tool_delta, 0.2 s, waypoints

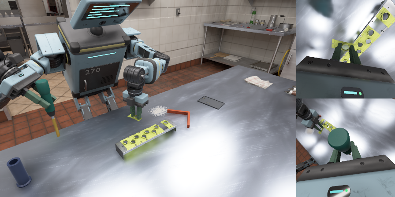R -328 298 503, 73 69 -5, -6 0 -100, 29. L -57 487 693, 0 100 1, 83 0 -55, 25. Base. Camera 601, 0 49 87, 100 0 0

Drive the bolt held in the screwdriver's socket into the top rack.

R501500499500500500471 L518528502499502510495 B500500500
